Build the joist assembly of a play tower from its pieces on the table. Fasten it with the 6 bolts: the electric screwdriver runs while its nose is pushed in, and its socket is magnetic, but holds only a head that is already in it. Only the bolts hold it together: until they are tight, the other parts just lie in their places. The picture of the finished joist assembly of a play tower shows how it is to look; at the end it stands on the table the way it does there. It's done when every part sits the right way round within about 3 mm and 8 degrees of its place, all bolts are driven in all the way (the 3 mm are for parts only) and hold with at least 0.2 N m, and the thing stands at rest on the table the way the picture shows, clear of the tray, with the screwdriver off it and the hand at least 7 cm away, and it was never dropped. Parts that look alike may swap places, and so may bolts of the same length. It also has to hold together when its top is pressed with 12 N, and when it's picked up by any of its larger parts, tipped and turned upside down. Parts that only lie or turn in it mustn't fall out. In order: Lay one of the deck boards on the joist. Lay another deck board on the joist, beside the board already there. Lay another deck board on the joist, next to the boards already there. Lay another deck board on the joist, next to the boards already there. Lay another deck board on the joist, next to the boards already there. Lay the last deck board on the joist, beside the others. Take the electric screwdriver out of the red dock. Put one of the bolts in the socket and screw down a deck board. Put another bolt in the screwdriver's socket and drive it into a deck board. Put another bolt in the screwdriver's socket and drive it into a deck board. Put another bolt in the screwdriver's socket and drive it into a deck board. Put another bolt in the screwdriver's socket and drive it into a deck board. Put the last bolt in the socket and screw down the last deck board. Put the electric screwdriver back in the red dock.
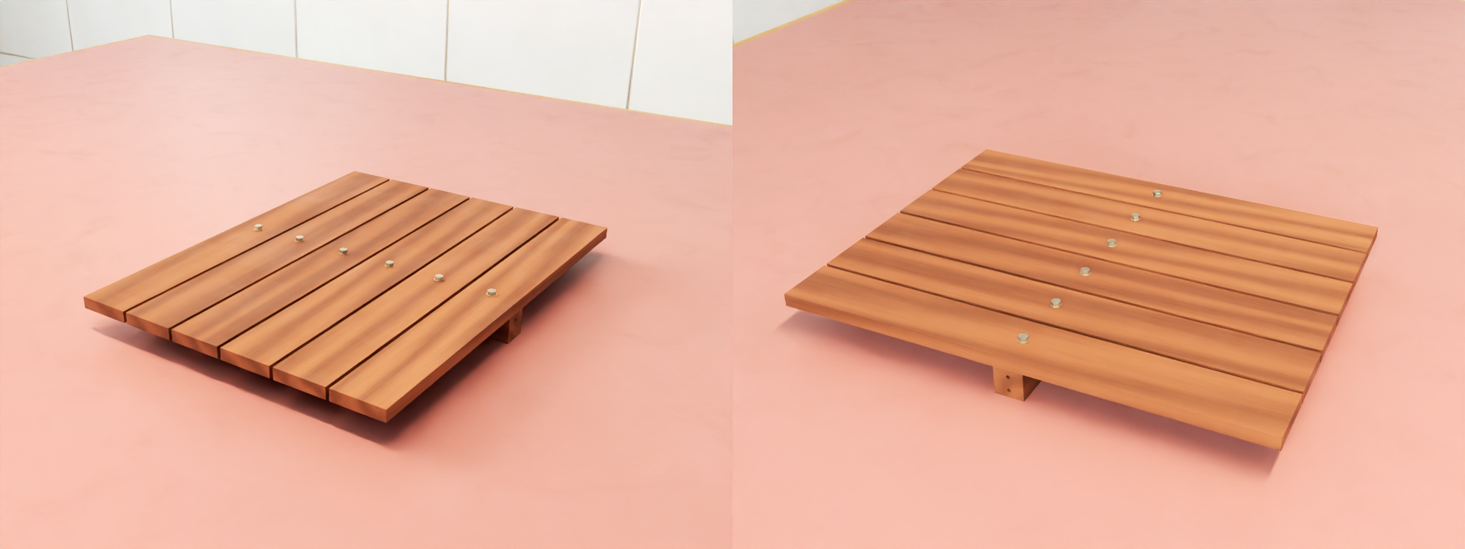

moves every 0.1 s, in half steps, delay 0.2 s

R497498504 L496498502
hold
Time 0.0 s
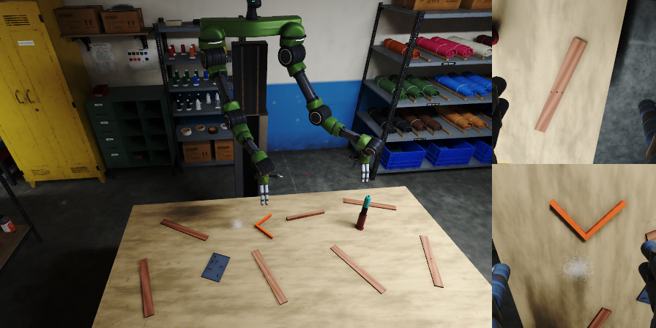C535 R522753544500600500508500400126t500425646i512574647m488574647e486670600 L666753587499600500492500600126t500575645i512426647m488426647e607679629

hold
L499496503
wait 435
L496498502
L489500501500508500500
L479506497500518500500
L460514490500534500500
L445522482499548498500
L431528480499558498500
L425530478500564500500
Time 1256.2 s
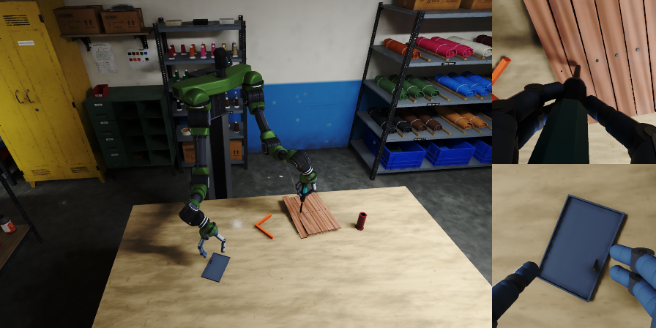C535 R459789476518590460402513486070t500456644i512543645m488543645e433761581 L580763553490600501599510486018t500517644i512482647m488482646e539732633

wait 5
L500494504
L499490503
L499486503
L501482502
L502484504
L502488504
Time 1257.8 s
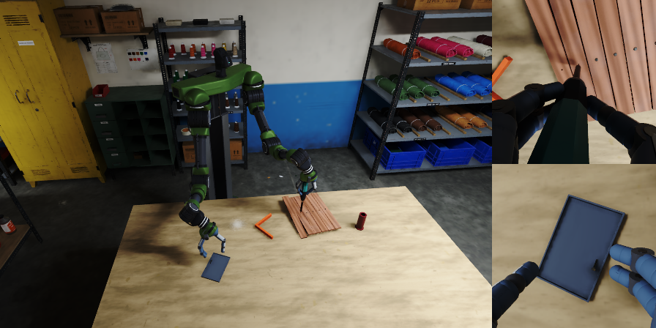C535 R459789476518590460402513486070t500456644i512543645m488543645e433761581 L580760553490600501599510486018t500517644i512482647m488482646e539732632

hold
hold
hold
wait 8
L497502504
L496506506
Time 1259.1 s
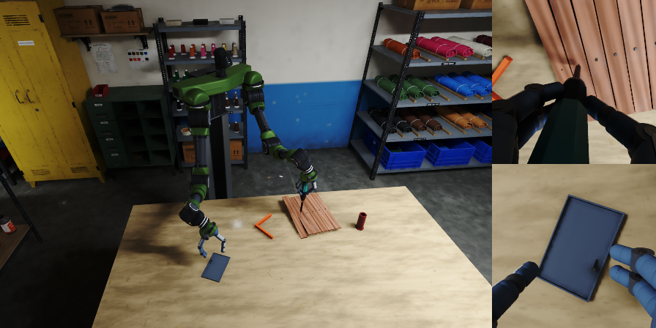C535 R459789476518590460402513486070t500456644i512543645m488543645e433761581 L580760553490600501599510486018t500517644i512482647m488482646e539732632

L497508504
L499508503
L501508502
L500506504
L500506504
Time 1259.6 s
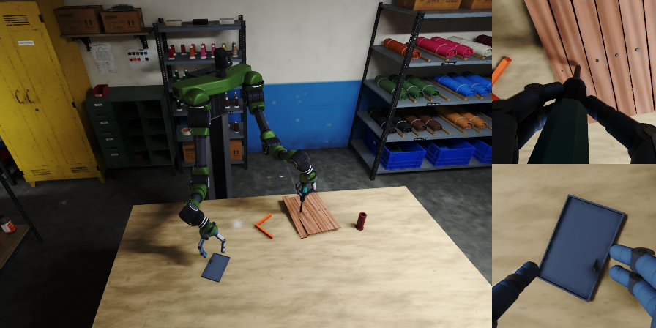C535 R459789476518590460402513486070t500456644i512543645m488543645e433761581 L580762553490600501599510486018t500517644i512482647m488482646e539732633

L500506504
L499496503
hold
L501496502
hold
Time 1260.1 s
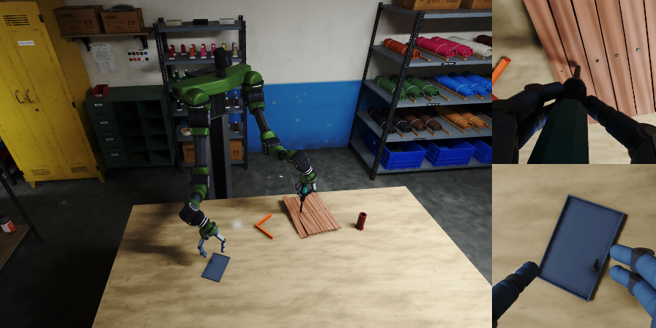C535 R459789476518590460402513486070t500456644i512543645m488543645e433761581 L580763553490600501599510486018t500517644i512482647m488482646e539733633

hold
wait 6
L500492504
L499488503
L499482503
L499482503
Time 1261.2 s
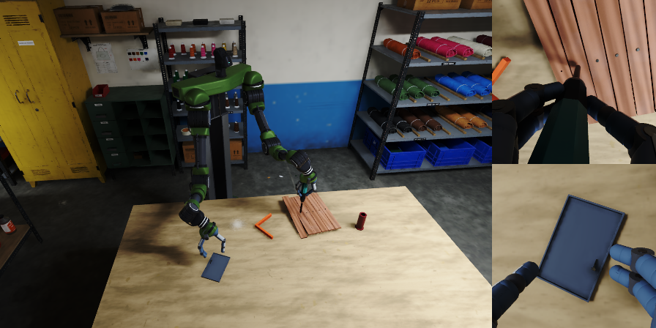C535 R459789476518590460402513486070t500456644i512543645m488543645e433761581 L580763553490600501599510486018t500517644i512482647m488482646e539732633

L500486504
hold
L500494504
hold
hold
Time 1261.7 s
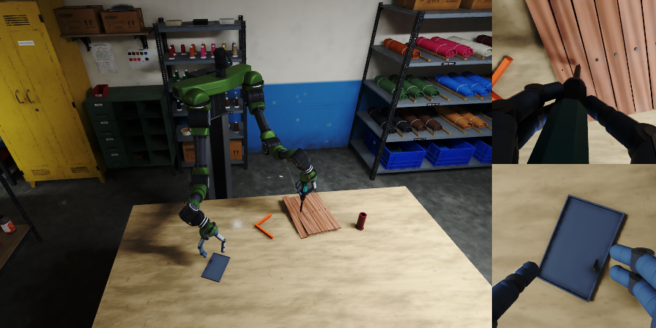C535 R459789476518590460402513486070t500456644i512543645m488543645e433761581 L580761553490600501599510486018t500517644i512482647m488482646e539732632

hold
hold
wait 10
L499500503
L500504504
L500508504
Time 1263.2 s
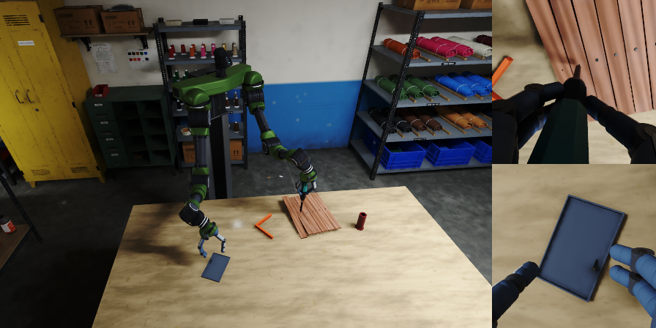C535 R459789476518590460402513486070t500456644i512543645m488543645e433761581 L580760553490600501599510486018t500517644i512482647m488482646e539732632

L500508504
L499508503
L499506503
L499504503
L501504502
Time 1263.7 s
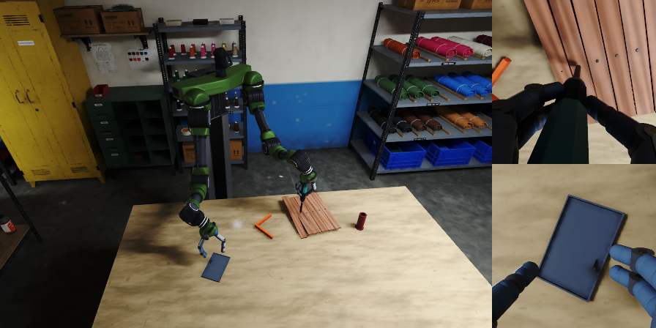C535 R459789476518590460402513486070t500456644i512543645m488543645e433761581 L580763553490600501599510486018t500517644i512482647m488482646e539733633

L501508502
L501496502
hold
hold
hold
hold
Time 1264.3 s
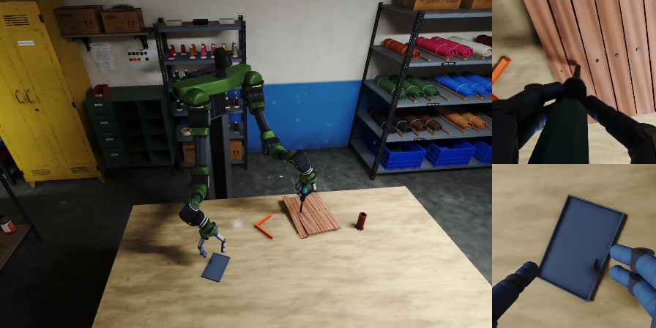C535 R459789476518590460402513486070t500456644i512543645m488543645e433761581 L580763553490600501599510486018t500517644i512482647m488482646e539732633

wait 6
L500492504
L500488504
L500484504
L499482503
hold
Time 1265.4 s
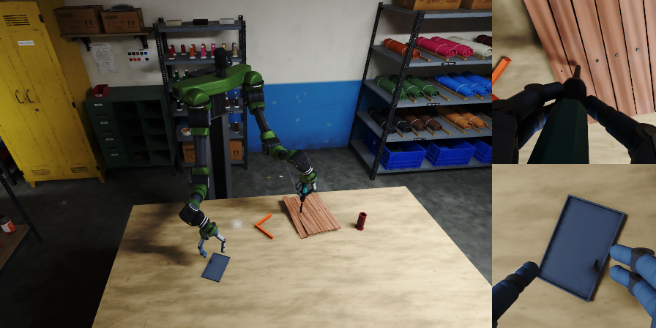C535 R459789476518590460402513486070t500456644i512543645m488543645e433761581 L580762553490600501599510486018t500517644i512482647m488482646e539732632

hold
hold
hold
hold
hold
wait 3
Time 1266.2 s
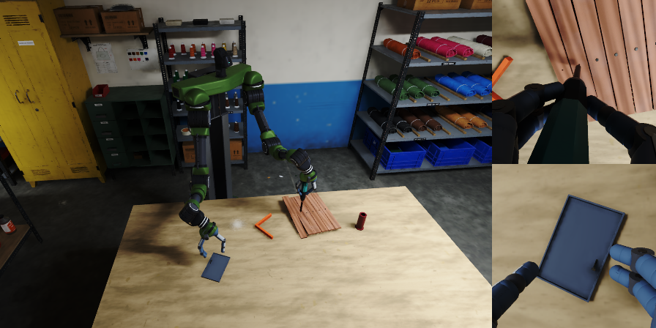C535 R459789476518590460402513486070t500456644i512543645m488543645e433761581 L580761553490600501599510486018t500517644i512482647m488482646e539732632

hold
hold
hold
hold
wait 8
L500498504
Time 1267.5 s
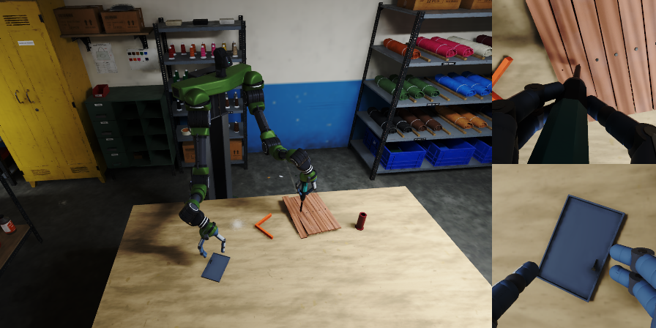C535 R459789476518590460402513486070t500456644i512543645m488543645e433761581 L580761553490600501599510486018t500517644i512482647m488482646e539732632

L502504504
L502506504
L500508504
L500506504
L500506504
L501504502
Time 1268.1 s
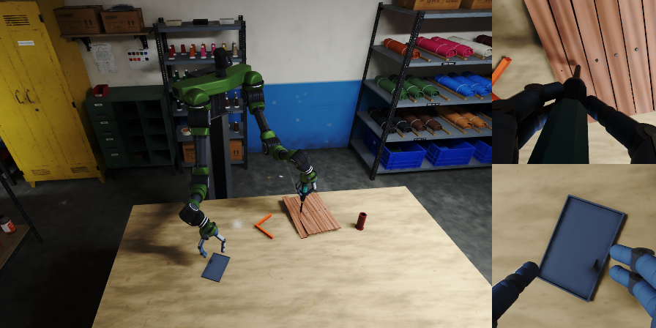C535 R459789476518590460402513486070t500456644i512543645m488543645e433761581 L580762553490600501599510486018t500517644i512482647m488482646e539732632

L501506502
L499496503
L500496504
hold
hold
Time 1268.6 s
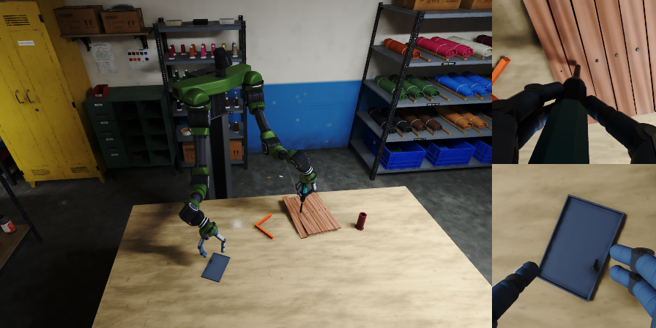C535 R459788476518590460402513486070t500456644i512543645m488543645e433761581 L580763553490600501599510486018t500517644i512482647m488482646e539732633

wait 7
L499496503m500521491
L499492503
L499486503
L499482503
L499482503
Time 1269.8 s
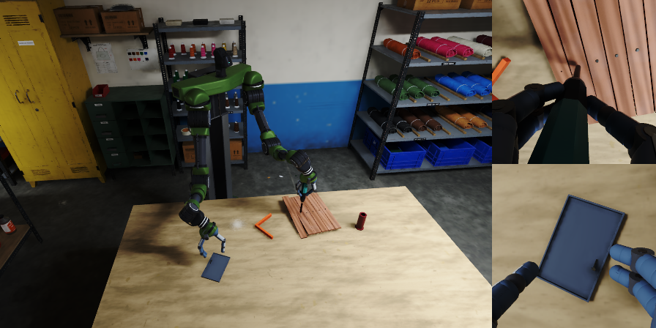C535 R459789476518590460402513486070t500456644i512543645m488543645e433761581 L580763553490600501599510486018t500517644i512482647m488482646e539733633

hold
hold
L500496504
hold
hold
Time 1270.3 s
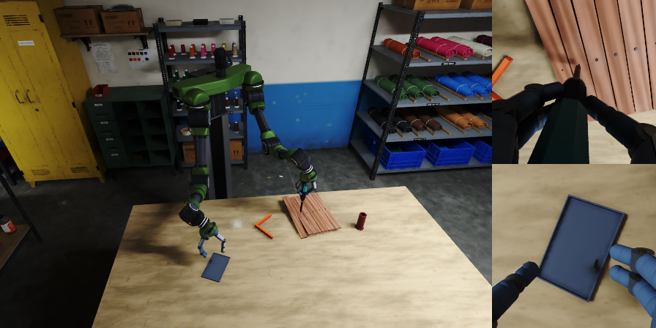C535 R459789476518590460402513486070t500456644i512543645m488543645e433761581 L580761553490600501599510486018t500517644i512482647m488482646e539732632

hold
hold
hold
hold
hold
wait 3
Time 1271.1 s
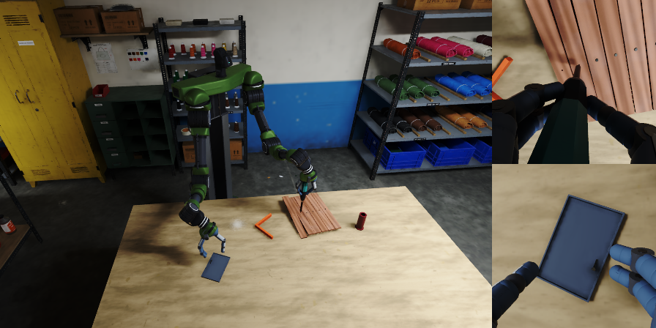C535 R459789476518590460402513486070t500456644i512543645m488543645e433761581 L580761553490600501599510486018t500517644i512482647m488482646e539732632

hold
hold
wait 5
L499498503
L499502503
L499506503
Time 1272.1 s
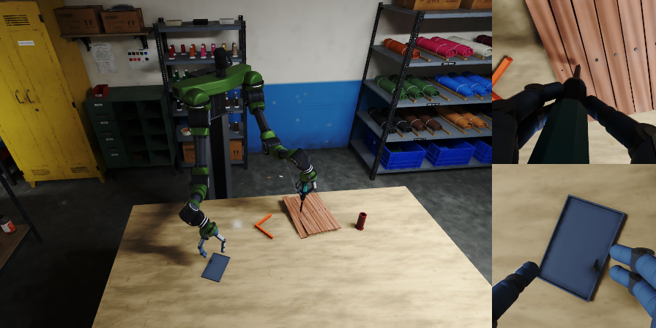C535 R459789476518590460402513486070t500456644i512543645m488543645e433761581 L580761553490600501599510486018t500517644i512482647m488482646e539732632

L499506503
L500506504
L500506504
L500506504
L499506503
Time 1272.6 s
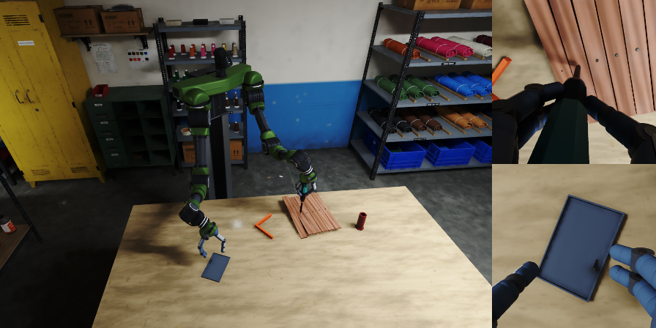C535 R459789476518590460402513486070t500456644i512543645m488543645e433761581 L580762553490600502599510486018t500517644i512482647m488482646e539732632

L499508503
L499496503
Li500521492
hold
hold
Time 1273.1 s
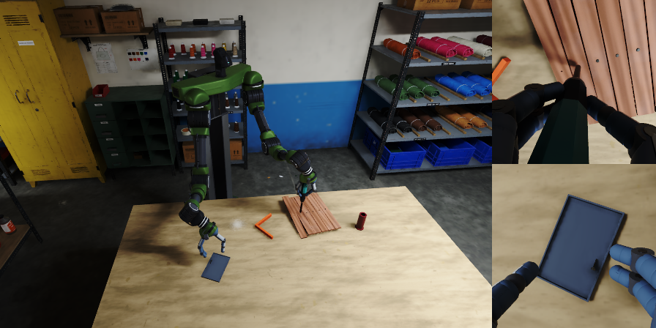C535 R459789476518590460402513486070t500456644i512543645m488543645e433761581 L580763553490600501599510486018t500517644i512482647m488482646e539733633

hold
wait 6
L500494504
L499490503
L499484503
L499482503i500521491
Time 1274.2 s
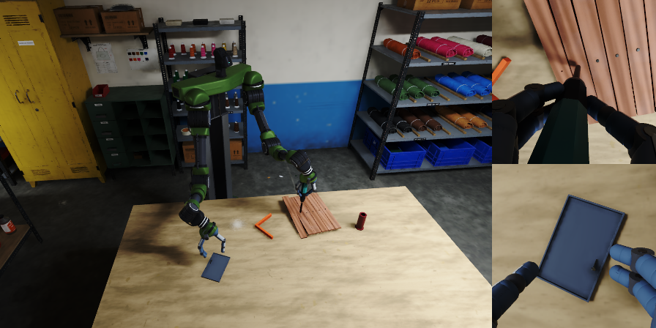C535 R459789476518590460402513486070t500456644i512543645m488543645e433761581 L580763553490600501599510486018t500517644i512482647m488482646e539733633

L500484504
hold
hold
hold
hold
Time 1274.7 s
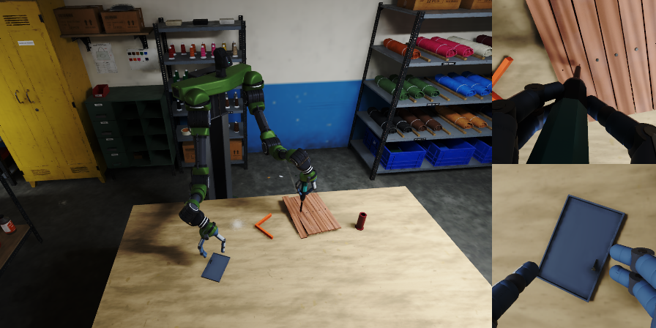C535 R459789476518590460402513486070t500456644i512543645m488543645e433761581 L580760553490600501599510486018t500517644i512482647m488482646e539732632

hold
hold
hold
hold
hold
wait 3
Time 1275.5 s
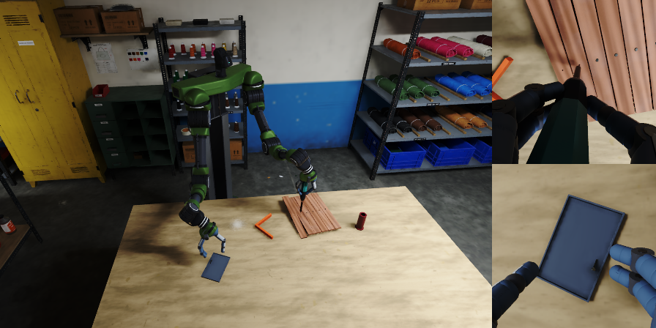C535 R459789476518590460402513486070t500456644i512543645m488543645e433761581 L580761553490600501599510486018t500517644i512482647m488482646e539732632

hold
hold
hold
hold
hold
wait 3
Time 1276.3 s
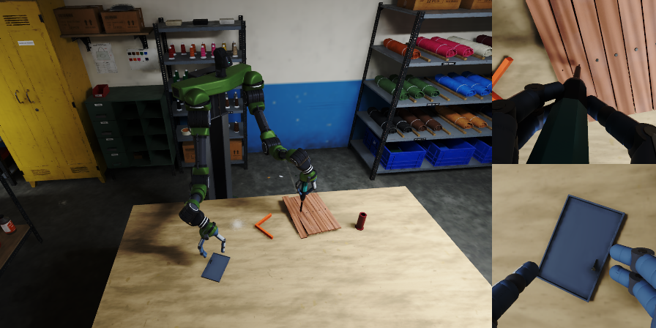C535 R459789476518590460402513486070t500456644i512543645m488543645e433761581 L580761553490600501599510486018t500517644i512482647m488482646e539732632

hold
hold
hold
hold
hold
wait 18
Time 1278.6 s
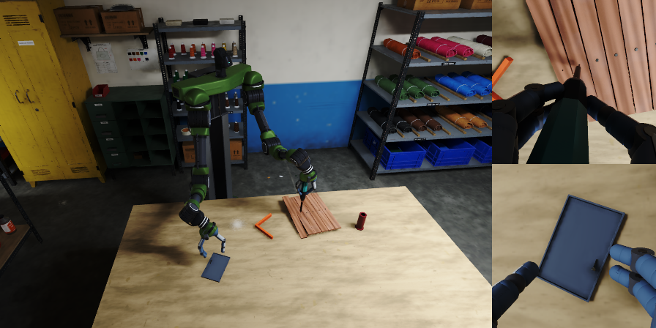C535 R459789476518590460402513486070t500456644i512543645m488543645e433761581 L580761553490600501599510486018t500517644i512482647m488482646e539732632

hold
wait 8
Lm500520492
hold
hold
hold
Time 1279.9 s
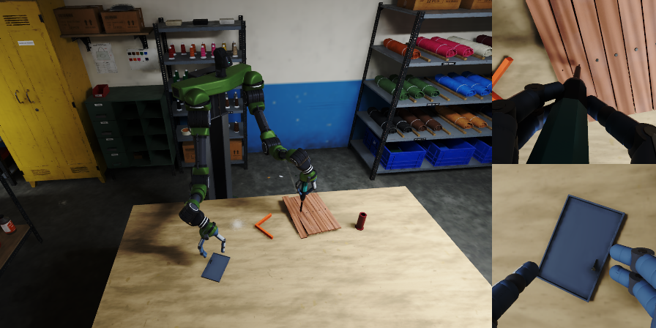C535 R459789476518590460402513486070t500456644i512543645m488543645e433761581 L580761553490600501599510486018t500517644i512482647m488482646e539732632

hold
hold
hold
hold
hold
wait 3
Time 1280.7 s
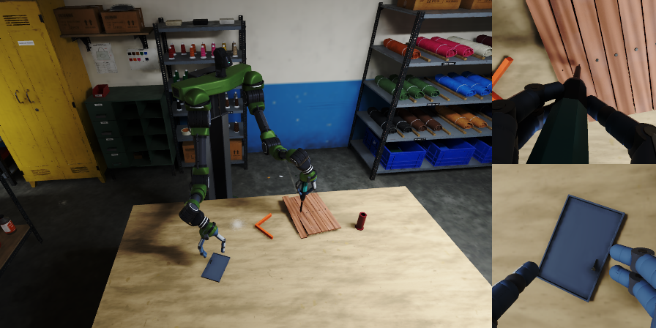C535 R459789476518590460402513486070t500456644i512543645m488543645e433761581 L580761553490600501599510486018t500517644i512482647m488482646e539732632

hold
hold
hold
Li500522491
hold
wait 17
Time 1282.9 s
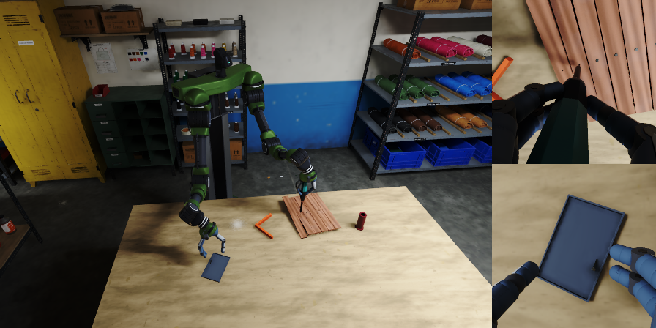C535 R459789476518590460402513486070t500456644i512543645m488543645e433761581 L580761553490600501599510486018t500517644i512482647m488482646e539732632

hold
hold
hold
hold
hold
hold
hold
Lt500478490
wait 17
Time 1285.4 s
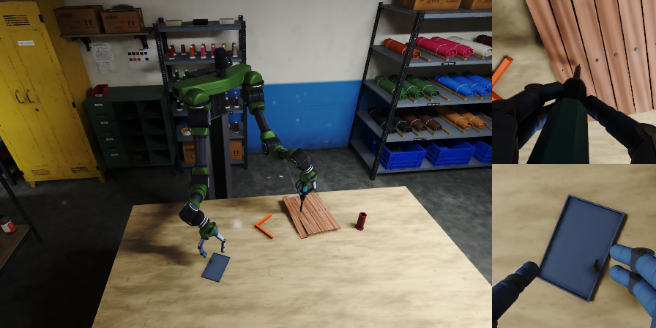C535 R459789476518590460402513486070t500456644i512543645m488543645e433761581 L580761553490600501599510486018t500517644i512482647m488482646e539732632

hold
hold
hold
hold
hold
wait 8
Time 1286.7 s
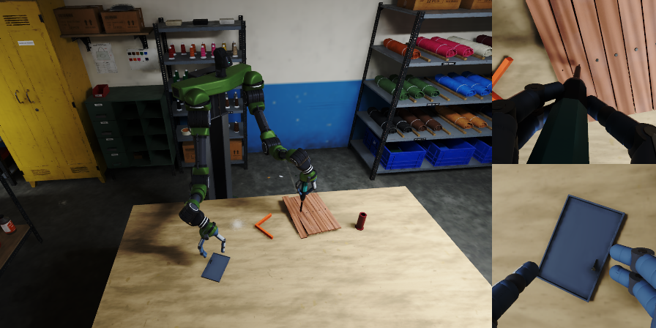C535 R459789476518590460402513486070t500456644i512543645m488543645e433761581 L580761553490600501599510486018t500517644i512482647m488482646e539732632

hold
hold
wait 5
L500500504
L501504506
L501508506
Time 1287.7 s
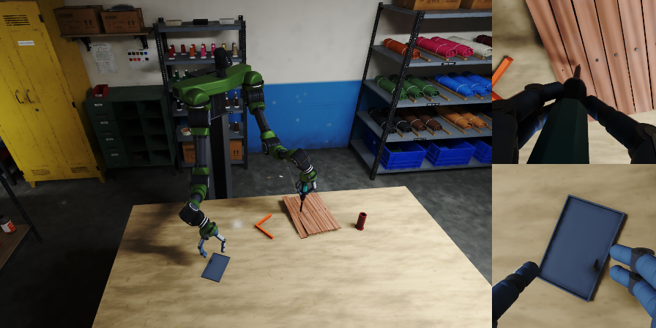C535 R459789476518590460402513486070t500456644i512543645m488543645e433761581 L580761553490600501599510486018t500517644i512482647m488482646e539732632

L500508504
L502508504
L501506502
L501504502
L499506503
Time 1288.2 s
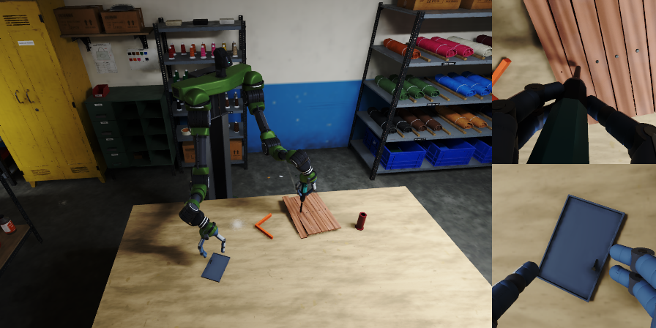C535 R459789476518590460402513486070t500456644i512543645m488543645e433761581 L580763554490600501599510486018t500517644i512482647m488482646e539733633

L499496503
L500496504
hold
hold
hold
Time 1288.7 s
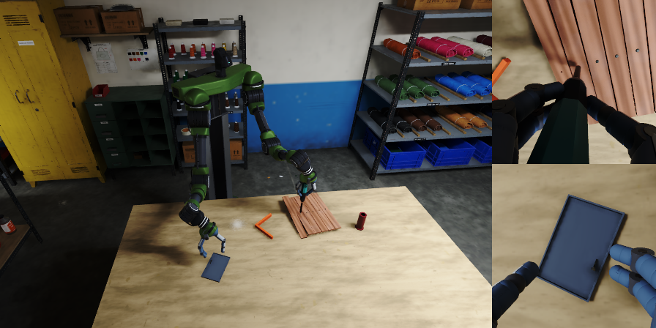C535 R459789476518590460402513486070t500456644i512543645m488543645e433761581 L580763554490600501599510486018t500517644i512482647m488482646e539733633

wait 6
L499494503
L499490503
L499484503
L501482502i500522490
L501484502
L500490504
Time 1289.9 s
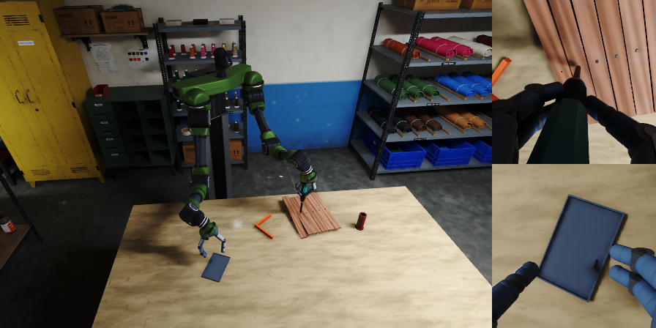C535 R459789476518590460402513486070t500456644i512543645m488543645e433761581 L580762554490600501599510486018t500517644i512482647m488482646e539733633

hold
hold
hold
hold
hold
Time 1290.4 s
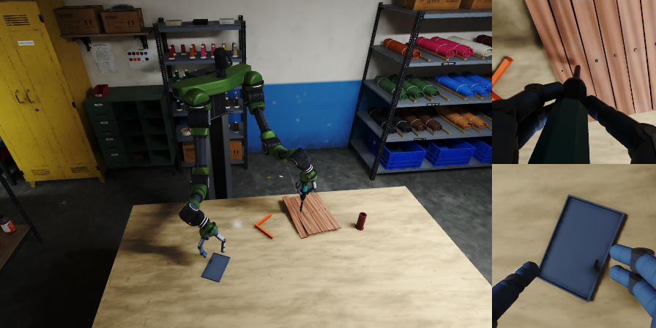C535 R459789476518590460402513486070t500456644i512543645m488543645e433761581 L580760554490600501599510486018t500517644i512482647m488482646e539732632

hold
hold
hold
hold
hold
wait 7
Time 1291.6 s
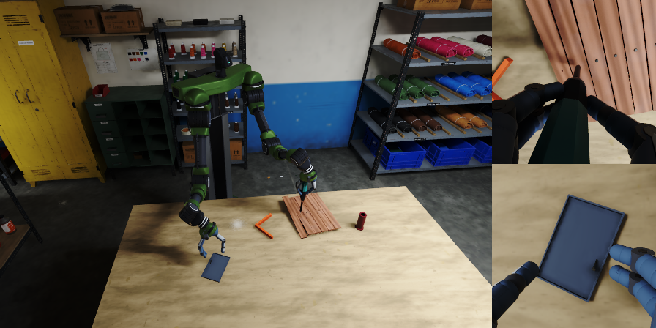C535 R459789476518590460402513486070t500456644i512543645m488543645e433761581 L580761554490600501599510486018t500517644i512482647m488482646e539732632

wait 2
L501498502
L501502502
L501504502
L501506502
L501506502
L499506503
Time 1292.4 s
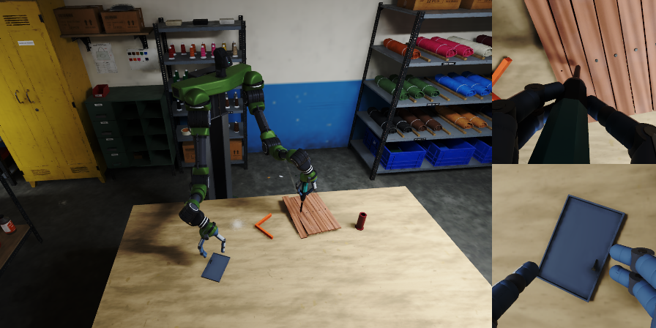C535 R459789476518590460402513486070t500456644i512543645m488543645e433761581 L580761554490600501599510486018t500517644i512482647m488482646e539732632

L499506503
L499506503
L500506504
L500504504
L500504504
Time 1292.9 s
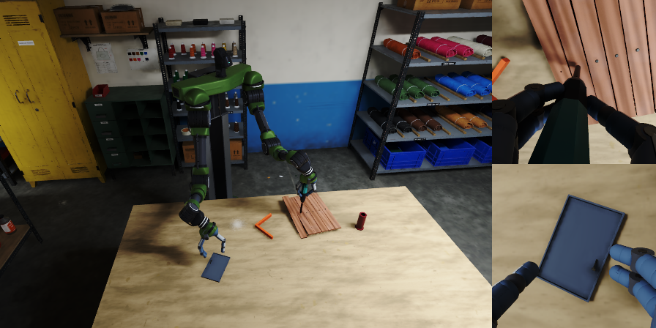C535 R459789476518590460402513486070t500456644i512543645m488543645e433761581 L580764553490600502599510486018t500517644i512482647m488482646e539733633

L499504503
L499504503
L499504503
L499504503
hold
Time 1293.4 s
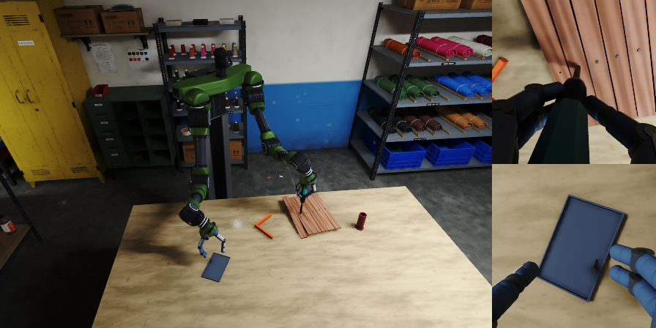C535 R459788476518590460402513486070t500456644i512543645m488543645e433761581 L580765553490600501599510486018t500517644i512482647m488482646e539733633

L500496504
hold
hold
hold
hold
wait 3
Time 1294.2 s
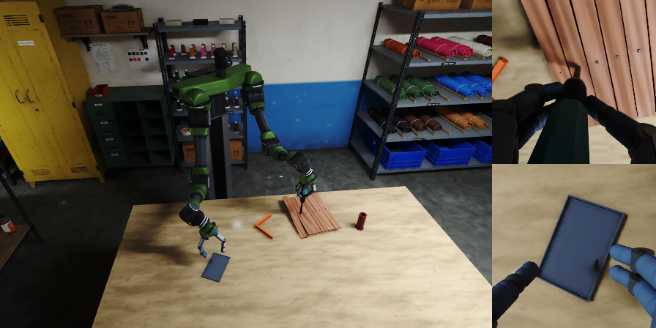C535 R459789476518590460402513486070t500456644i512543645m488543645e433761581 L580765554490600501599510486018t500517644i512482647m488482646e539733633

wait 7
L499500503
L500508504
L500514504
L498518505
L498518505
L498518505
hold
L501518506
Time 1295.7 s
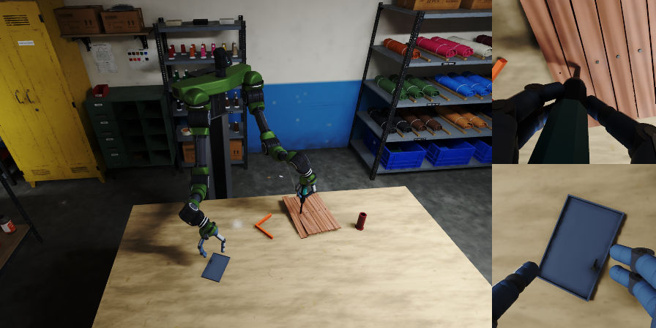C535 R459788476518590460402513486070t500456644i512543645m488543645e433761581 L580766554491600501599509486018t500517644i512482646m488482646e539734634

hold
L501518506
L498520505
Li500521491
hold
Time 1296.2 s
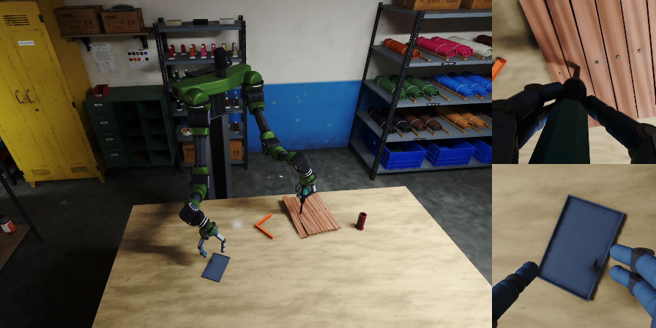C535 R459788476518590460402513486070t500456644i512543645m488543645e433761580 L580767554491600501599509486018t500517644i512482646m488482646e539734634

hold
hold
hold
L499520507
hold
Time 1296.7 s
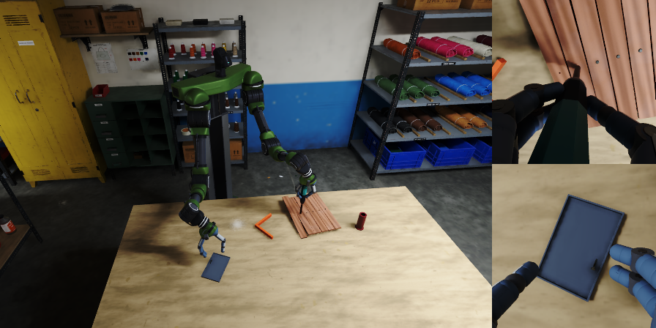C535 R459788476518590460402513486070t500456644i512543645m488543645e433761580 L580767554491600501599509486018t500517644i512482646m488482646e539734634

hold
hold
hold
hold
hold
